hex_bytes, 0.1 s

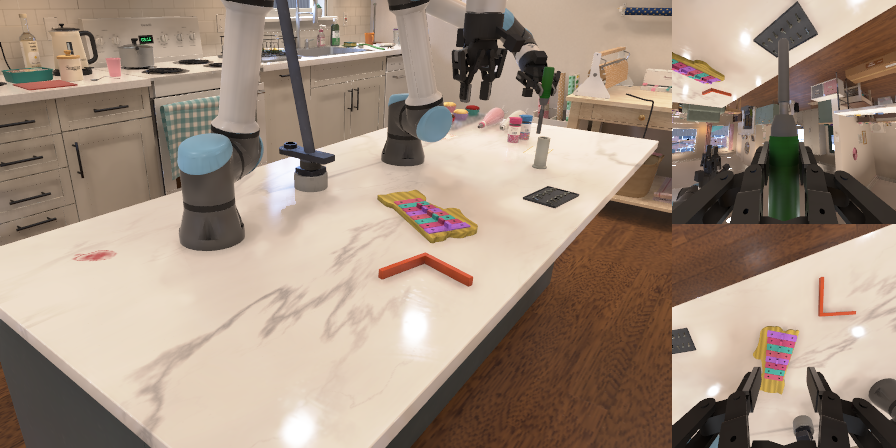R 291 170 1104, 0 100 0, -84 -1 -54, 51. L 615 234 1563, 4 42 -90, 100 0 4, 29. Camera 516, 0 39 92, 100 -1 0

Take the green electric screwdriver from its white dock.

7D36F37C580580F8B467D7B27658F47F58037F4FE8
